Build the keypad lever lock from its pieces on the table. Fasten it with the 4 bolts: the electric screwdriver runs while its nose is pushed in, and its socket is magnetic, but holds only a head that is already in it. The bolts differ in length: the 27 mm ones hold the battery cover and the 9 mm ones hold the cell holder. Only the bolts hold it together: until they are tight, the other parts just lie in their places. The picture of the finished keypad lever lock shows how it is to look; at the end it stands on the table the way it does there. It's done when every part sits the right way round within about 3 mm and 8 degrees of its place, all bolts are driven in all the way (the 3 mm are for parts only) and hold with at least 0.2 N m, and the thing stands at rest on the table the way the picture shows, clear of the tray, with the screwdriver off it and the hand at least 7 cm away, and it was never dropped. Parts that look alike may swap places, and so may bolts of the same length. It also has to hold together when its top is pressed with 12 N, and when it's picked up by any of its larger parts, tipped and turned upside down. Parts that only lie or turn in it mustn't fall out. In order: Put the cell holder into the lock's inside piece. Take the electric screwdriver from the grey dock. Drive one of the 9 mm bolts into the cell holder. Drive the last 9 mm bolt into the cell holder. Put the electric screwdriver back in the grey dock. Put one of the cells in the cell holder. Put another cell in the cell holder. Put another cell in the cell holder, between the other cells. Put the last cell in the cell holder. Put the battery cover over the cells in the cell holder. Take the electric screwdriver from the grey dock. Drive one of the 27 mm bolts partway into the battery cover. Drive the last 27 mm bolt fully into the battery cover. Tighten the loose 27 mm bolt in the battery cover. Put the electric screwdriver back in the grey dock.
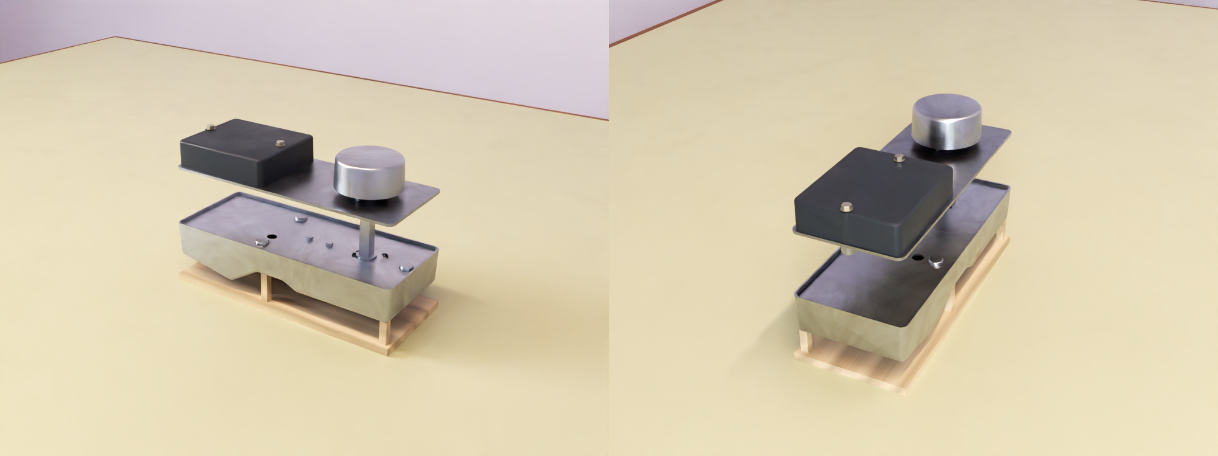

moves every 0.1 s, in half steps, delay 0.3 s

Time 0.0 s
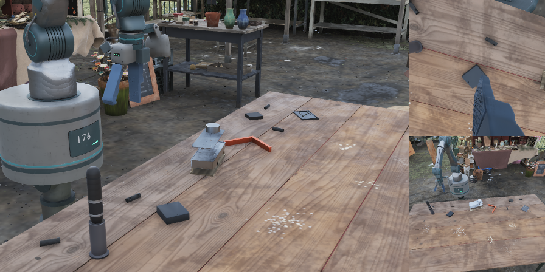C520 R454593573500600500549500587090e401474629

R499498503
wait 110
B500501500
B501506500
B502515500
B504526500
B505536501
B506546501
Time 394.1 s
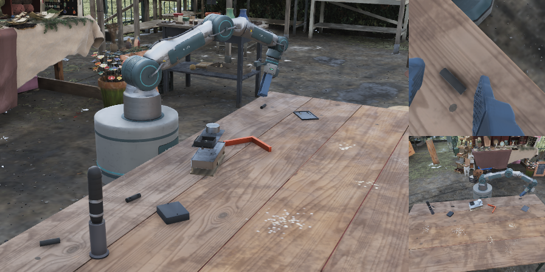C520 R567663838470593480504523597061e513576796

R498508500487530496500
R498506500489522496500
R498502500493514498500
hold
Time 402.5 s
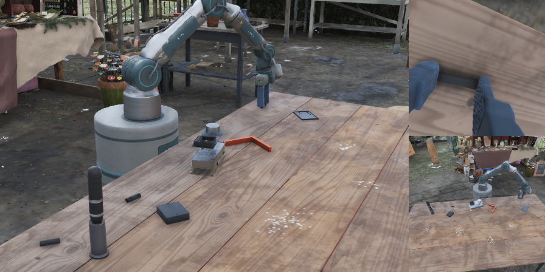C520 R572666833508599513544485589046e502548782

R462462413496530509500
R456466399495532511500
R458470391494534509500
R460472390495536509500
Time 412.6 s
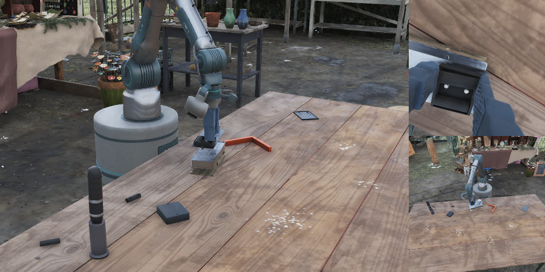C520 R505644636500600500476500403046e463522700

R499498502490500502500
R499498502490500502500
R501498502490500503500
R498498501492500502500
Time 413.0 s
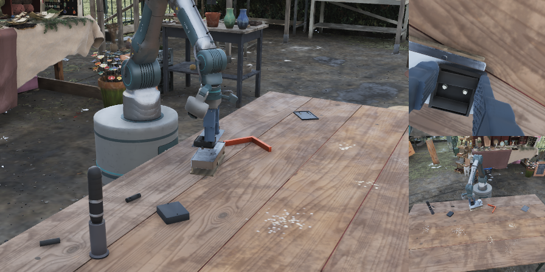C520 R505644636499600497476497403046e463522701

R498498501492500502500
R498498501492500502500
R498500501492500502500
hold
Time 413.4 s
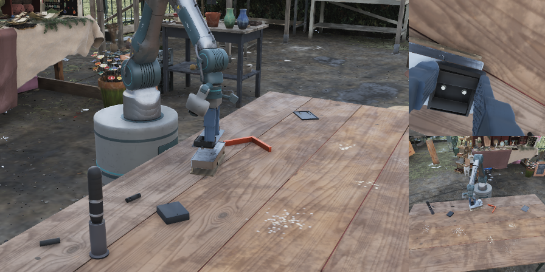C520 R506644636497600490476490403046e463521703

R497500499
R497500499
R498502501
hold
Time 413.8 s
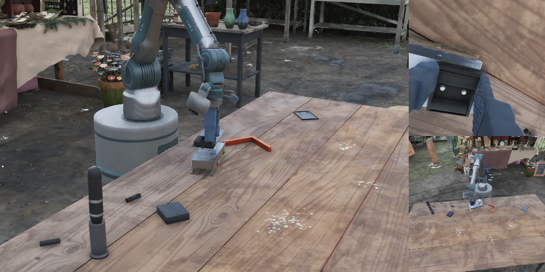C520 R506644636496599487476487404046e463521703

R500502500
hold
R499502498
hold
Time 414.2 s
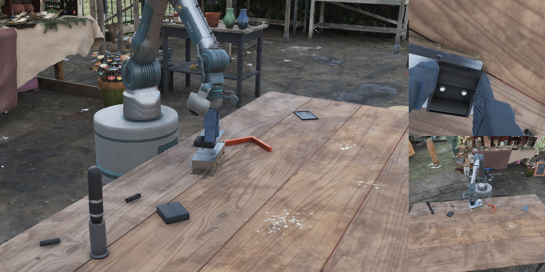C520 R505645636496599487476487404046e463521703

R498504501
R499498502500500500500
hold
hold
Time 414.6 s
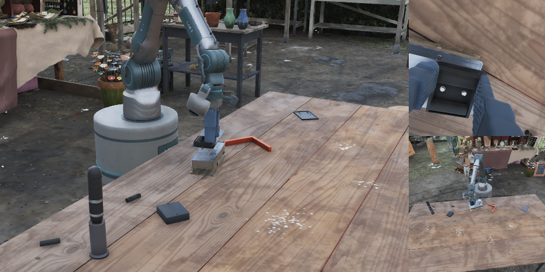C520 R505645636497599488476488404046e463521703

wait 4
R500498500498500501515
R500498500498500501504
hold
R499498502
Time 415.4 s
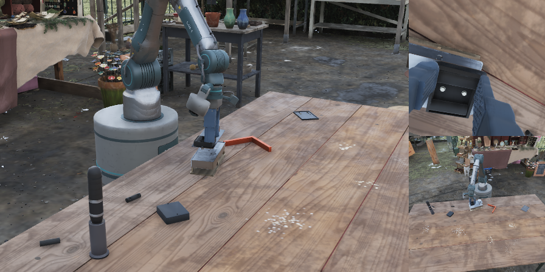C520 R505645636497599488476488404046e463521703

R499498502500500500504
R499496503
R498496501
hold
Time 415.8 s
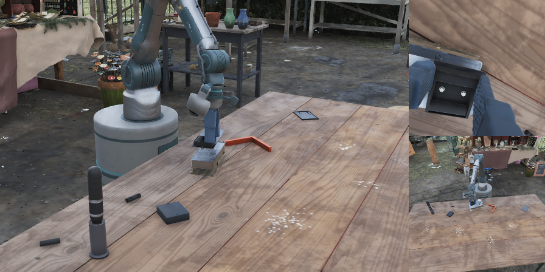C520 R505645636496599488477487404055e463521703

R502488501500500500506
R510472499
R518462499
R529466498
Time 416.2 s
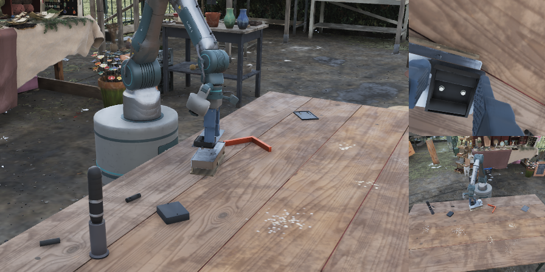C520 R506644636496599488476488404061e463521703

R530478497
hold
R504496501
hold
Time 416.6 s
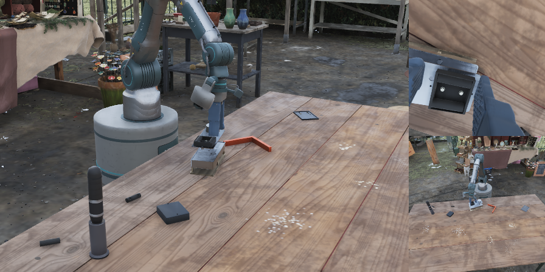C520 R511638635496599488477488404061e464521704

hold
hold
hold
hold
hold
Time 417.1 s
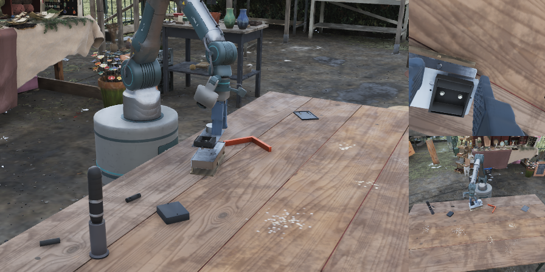C520 R511638634496599488477488404061e464521704

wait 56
R491492499498494501500
R484488495494484502500
R473482487493476504500
R468478481492468508500
R462480478492464510500
R462482478492462511500
R462486478491464511500
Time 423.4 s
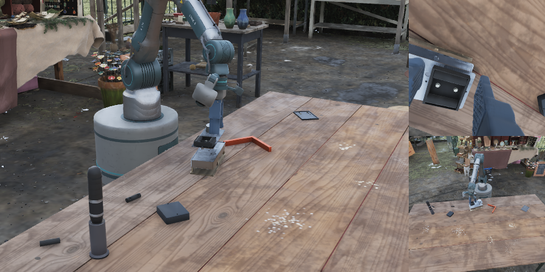C520 R508636632496599484489484402061e461519706

R465490478493464512500
R464494477494464514500
R464494477495464516500
R463496479496464516500
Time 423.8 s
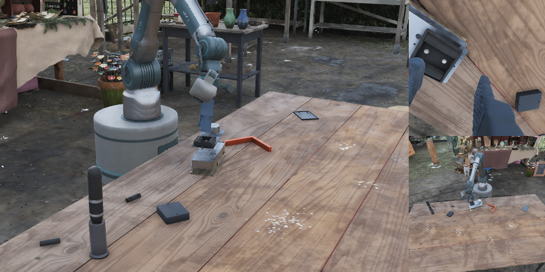C520 R500633627494597478516479404061e458518707

R462498478497464516500
R462500479498464516500
R462502481498464518500
R463504480499464517500
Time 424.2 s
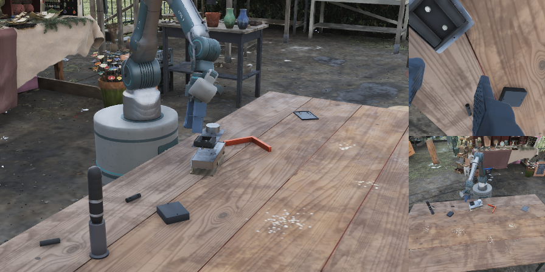C520 R493633622490596473543479412061e456518707

R465506480500464518500
R465504481500466519500
R466504482501466518500
R465504480503466518500
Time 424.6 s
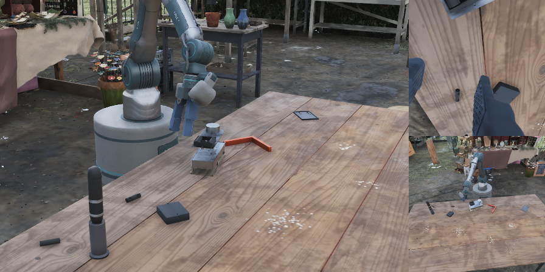C520 R485634618487594469566485426061e455518705

R461506479502466520500
R463506479502466519500
R465508482503466519500
R463508481503466519500
